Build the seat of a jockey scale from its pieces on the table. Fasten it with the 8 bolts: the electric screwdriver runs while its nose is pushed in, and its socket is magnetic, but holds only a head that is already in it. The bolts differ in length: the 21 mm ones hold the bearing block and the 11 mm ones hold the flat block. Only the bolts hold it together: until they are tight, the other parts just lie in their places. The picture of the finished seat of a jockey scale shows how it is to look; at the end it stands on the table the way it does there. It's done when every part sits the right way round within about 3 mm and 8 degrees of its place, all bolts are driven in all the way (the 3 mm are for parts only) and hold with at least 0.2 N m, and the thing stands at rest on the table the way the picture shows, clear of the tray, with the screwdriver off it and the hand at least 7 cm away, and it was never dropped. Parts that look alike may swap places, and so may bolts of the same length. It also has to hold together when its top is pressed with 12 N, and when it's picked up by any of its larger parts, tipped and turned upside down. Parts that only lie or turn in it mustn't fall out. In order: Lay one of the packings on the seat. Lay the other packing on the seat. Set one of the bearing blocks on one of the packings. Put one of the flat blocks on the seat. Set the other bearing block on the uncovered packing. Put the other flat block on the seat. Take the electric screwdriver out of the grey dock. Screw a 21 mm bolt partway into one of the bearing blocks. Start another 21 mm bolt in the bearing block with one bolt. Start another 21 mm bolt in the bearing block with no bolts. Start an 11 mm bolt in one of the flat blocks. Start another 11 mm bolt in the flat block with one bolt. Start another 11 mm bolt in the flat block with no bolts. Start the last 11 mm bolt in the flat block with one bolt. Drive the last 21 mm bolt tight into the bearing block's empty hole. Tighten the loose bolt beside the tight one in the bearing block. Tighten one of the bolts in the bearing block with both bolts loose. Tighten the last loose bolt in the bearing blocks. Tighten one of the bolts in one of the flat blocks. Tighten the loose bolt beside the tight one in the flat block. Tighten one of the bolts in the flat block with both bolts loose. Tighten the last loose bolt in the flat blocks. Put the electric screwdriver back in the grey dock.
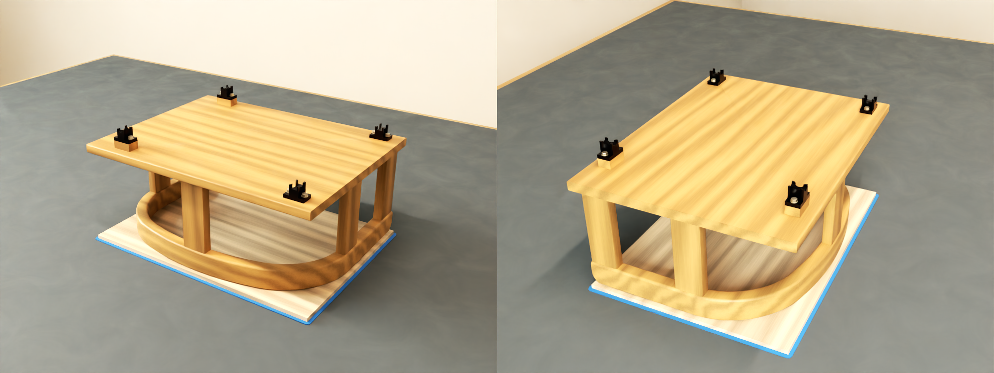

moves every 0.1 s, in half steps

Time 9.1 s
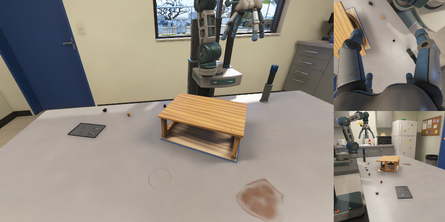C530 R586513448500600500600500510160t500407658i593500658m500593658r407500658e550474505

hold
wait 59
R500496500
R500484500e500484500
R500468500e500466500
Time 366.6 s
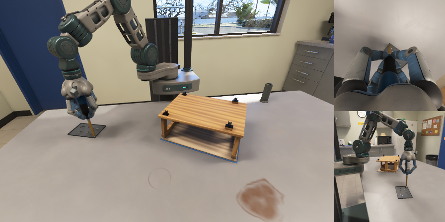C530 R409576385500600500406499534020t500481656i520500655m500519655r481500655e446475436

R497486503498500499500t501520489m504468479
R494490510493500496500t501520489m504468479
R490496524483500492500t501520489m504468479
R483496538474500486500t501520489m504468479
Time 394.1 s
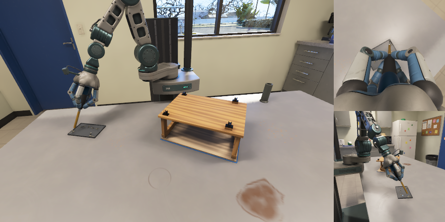C530 R391577409464584461487537592019t500481655i520500655m500519655r481500655e455467456

R509508510491500506500t501520488m505469479e509504487
R511508511492500508500t501520489m505469480e516508475
R518512514487500512500t501520489m505469479e508514483
R518518522483500515500t501520489m505469479e492522502
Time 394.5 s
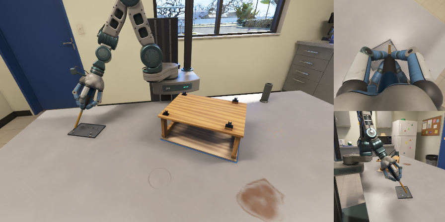C530 R394579411458578454484544589019t500481655i520500655m500519655r481500655e457468453

R518522526481502515500t501520488m505469479
R519526526478500518500t501520488m505469479
R522532527473500524500t501520489m505469480e445580579
R520538528472502526500t501520489m505469479e447610602
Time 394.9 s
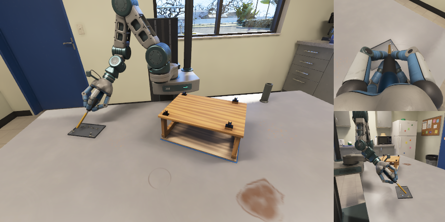C530 R398585416448563442477555580019t500481655i520500655m500519655r481500655e448479463

R516538527471502524500t501520489m505469479e466628603
R509530518478500518500t501520489m505469479
R505518511487500512500t501519489i465500475m505469479
R503510503495500505500t501519489m505468479
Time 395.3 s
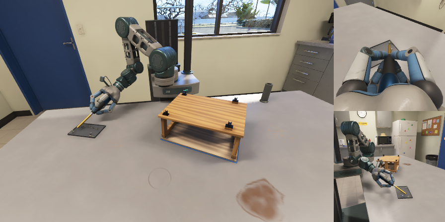C530 R400591419440545434469563571019t500481655i519500655m500519655r481500655e443501480

R501504502t501519489m505469479
R502500501500500500500t501519489m505468479
Rt501519489m505468478
Rt501519489m505468478
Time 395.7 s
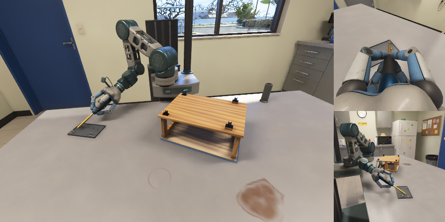C530 R401592420439544434468563571019t500481655i519500655m500519655r481500655e443503481

Rt501519489m505468478
Rt501519489m505468478r534500474
Rt501519489m505468478
Rt501519489m505468478
Rt501519489m505468478
Rt501519489m505468478
Rt501519489m505468478
Rt501519489m505468478
R498500499t501519489m505468478
R497502497t501519489i466500476m505468478e502502493
R497504497t501519489m505468478
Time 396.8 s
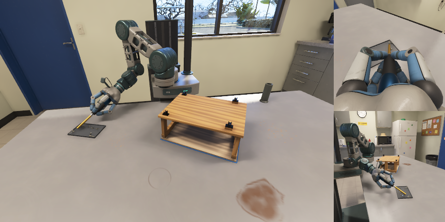C530 R400593419439544434468563571019t500481655i519500655m500519655r481500655e443503481

R496506495t501519489m505468478e505504486
R494506493t501519489m505468478
R495510491t501519489m505468478
R494508493t501519489m505468478r535500474
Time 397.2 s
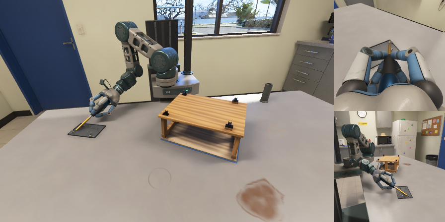C530 R399594418439544434468563571019t500481655i519500655m500519655r481500655e442505478

R496504495t501519489m505468478
Rt501519489m505468478
Rt501519489m505468478
R500502500t501519489m505468478
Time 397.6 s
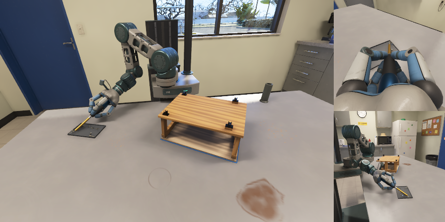C530 R399594417439543433468564570019t500481655i519500655m500519655r481500655e442506478

Rt501519489m505468478
Rt501519489m505468478
Rt501519489m505468478
Rt501519489m505468478
Rt501519489m505468478
Rt501519489m505468478
Rt501519489m505468478
Rt501519489m505468478
Rt501519489m504468478
Rt501519489m504468478
Rt501519489i467501476m504468478
R499498498t501519489m504468478r535501473
R498498499t501519489m504468478r535501473e509488487
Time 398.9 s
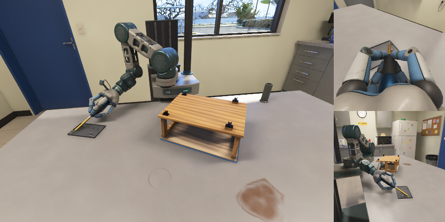C530 R398594417439543433468563570019t500481655i519500655m500519655r481500655e442506478

R495498497t501519490i467501477m504468478
R496498495t501519490i467501477m504468478e508492485
R496500495t501519490i467501477m504468478
R496500495t501519489i467501477m504468478r535501473
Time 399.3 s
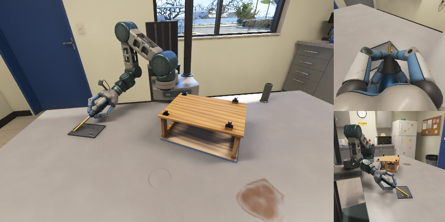C530 R398594416439543433468563570019t500481655i519500655m500519655r481500655e443505476

R497500497t501519489i467501477m504468478r535501473
R495502497t501519489i467501477m504468478r535501473
R495500497t501519489i467501477m504468478r535501473
R495500497t501519489i467501477m504468478r535501473
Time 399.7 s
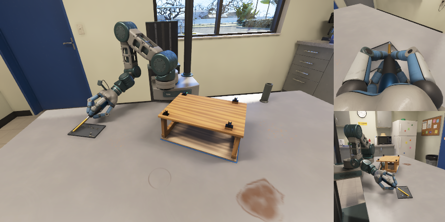C530 R397594416439543433468563570019t500481655i519500655m500519655r481500655e442505475

R495500495t501519489i467501477m504468478r535501473
Rt501519490i467501477m504468478r535501473
Rt501519490i467501477m504468478r535501473
Rt501519490i467501477m504468478r535501473
Rt501519489i467501477m504468477r535501473
Rt501519489i467501477m504468477r535501473
Rt501519489i467501477m504468477r535501473
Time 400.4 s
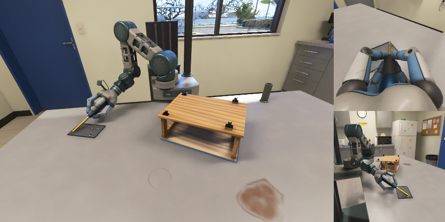C530 R397594415440544433468563571019t500481655i519500655m500519655r481500655e442504474

R497502497506496507500t501519489i467501477m504468477r535501473e510500491
R497500497515490517500t501519489i467501477m504467477r535501473e524500483
R499500496523486523500t501518489i467501477m504468477r535501473
R497500497524484527500t501518490i467501478m504468478r535501473
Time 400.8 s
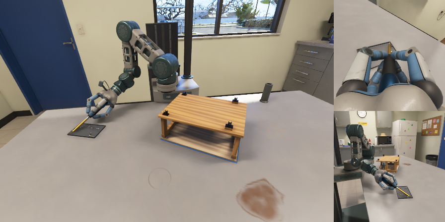C530 R397594415439544434455550574019t500481655i519500655m500519655r481500655e446504472

R497500497524484527500t501518490i467501478m504467478r535501473
R499502496524484527500t501518490i467501478m504467478r535501473
R499502496524484527500t501518489i467501477m504467477r535501472
R499502496523484525500t501518490i467501477m504467477r535501473
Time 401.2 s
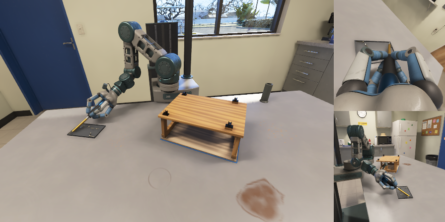C530 R396594415438543434439527574019t500481655i519500655m500519655r481500655e449505471

R499500496523484525500t501518490i467501477m504467477r535501473
R499500496523484525500t501518490i467501477m504467477r535501473
R499502496525482524500t501518489i467501477m504467477r535501472
R499502496526482526500t501518489i467501477m504467477r535501472
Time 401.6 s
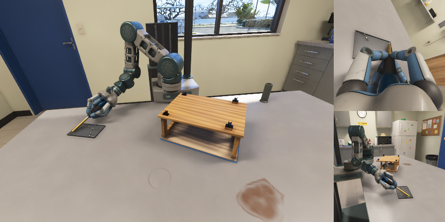C530 R396594415438543434428501569019t500481655i519500655m500519655r481500655e451505470

R499502496524482527500t501518490i467501477m504467477r535501473
R501502496523484525500t501518490i467501477m504467477r535501473
R501502496523484525500t501518490i467501477m504467477r535501472
R501502496523482525500t501518490i467501477m504467477r535501472e500500500
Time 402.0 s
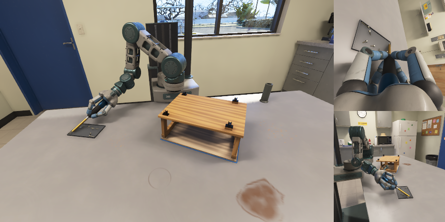C530 R396594415437542434423475558019t500481655i519500655m500519655r481500655e454506469

R499500496525482524500t501518490i467501477m504467477r536501472
R499500496525482524500t501518490i468501477m504467477r536501472e492498500
R501502498523482525500t501518490i467501477m504467477r536501472
R499502498523484525500t501518490i468501477m504467477r536501472e494504502
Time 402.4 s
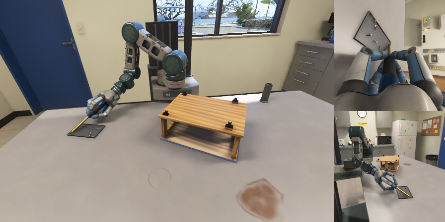C530 R396594415437542434423451542019t500481655i519500655m500519655r481500655e453506470

R501502498523484525500t501518490i468501477m504467477r536501472
R501500496523482525500t501518490i468501477m504467477r536501472e500502500
R501500498517486518500t501518490i468501477m504467477r536501472
R499498496t501518490i468501478m504467477r536501472e492496500
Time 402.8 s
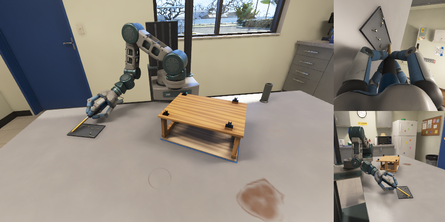C530 R396594415437541434429435527019t500481655i519500655m500519655r481500655e453507470

R497496497t501518490i468501478m504467477r536501472
R497496497502498499500t501518490i468501478m504467477r536501472
R499494498t501518490i468501478m504467477r536501472
R499492496t501518490i468501478m504467477r536501472
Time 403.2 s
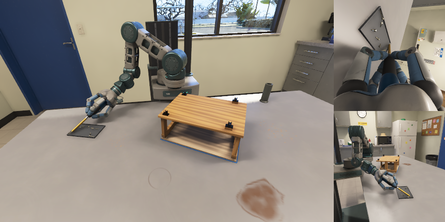C530 R396593415438542434429435526019t500481655i519500655m500519655r481500655e452505470

R499494498t501518490i468501478m504467477r536501472
R500496500t501518490i468501478m504467477r536501472
R503496503t501518490i468501478m504467477r536501472
R504496505t501518490i468501478m504467477r536501472
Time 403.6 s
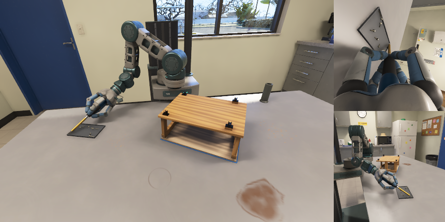C530 R396593415438542434429435526019t500481655i519500655m500519655r481500655e453505470

R506496509t501518490i468501478m504467477r536501472
R507494511t501518490i468501478m504467477r536501472
R506488507503500497500t501518490i468502478m504467477r536501472
R502480499508500492500t501518490i468502478m504467477r536501472
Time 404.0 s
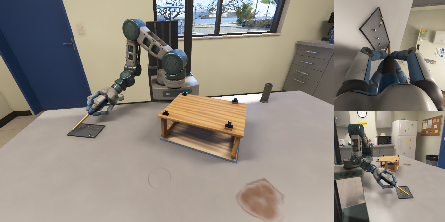C530 R397591416438544434428436525019t500481655i519500655m500519655r481500655e455502471

R496466495515500486500t501518490i468502478m504467477r536501472
R494450491521500480500t501518490i468502478m504467477r536501472
R486446487527500476500t501518490i468502478m504467477r536501472
R475450484530500473500t501518490i468502478m504467477r536501472
